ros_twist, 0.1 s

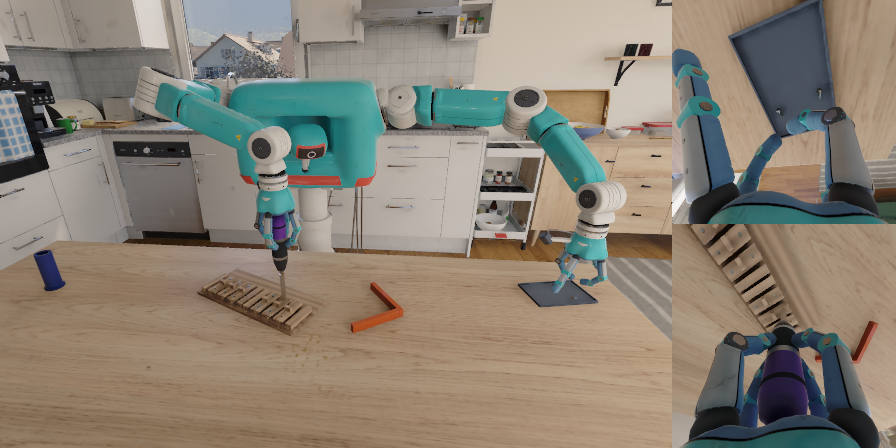R 435 8 179, 1 1 -100, 17 98 1, 28, tips 0 -21 123, 20 0 122, 0 21 122, -20 0 122. L 327 706 49, 0 0 -100, -78 -62 -1, 13, tips 0 13 111, 95 0 110, 0 -13 111, -95 0 110. Base. Camera 1140 234 535, -91 -12 -40, -13 99 -2

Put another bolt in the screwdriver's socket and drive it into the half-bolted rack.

right_twist: {linear: {x: 0.000, y: 0.000, z: -0.010}, angular: {x: 0.00, y: 0.00, z: 0.00}}
right_gripper: {position: 0.014}
right_thumb: {thumb_x: 0.000, thumb_y: 0.000, thumb_z: 0.000}
right_index: {index_x: 0.000, index_y: 0.000, index_z: 0.000}
right_middle: {middle_x: 0.000, middle_y: 0.000, middle_z: 0.000}
right_ring: {ring_x: 0.000, ring_y: 0.000, ring_z: 0.000}
left_twist: {linear: {x: 0.000, y: 0.000, z: 0.000}, angular: {x: 0.00, y: 0.00, z: 0.00}}
left_gripper: {position: 0.013}
left_thumb: {thumb_x: 0.000, thumb_y: 0.000, thumb_z: 0.000}
left_index: {index_x: 0.000, index_y: 0.000, index_z: 0.000}
left_middle: {middle_x: 0.000, middle_y: 0.000, middle_z: 0.000}
left_ring: {ring_x: 0.000, ring_y: 0.000, ring_z: 0.000}
cmd_vel: {linear: {x: 0.000, y: 0.000}, angular: {z: 0.00}}
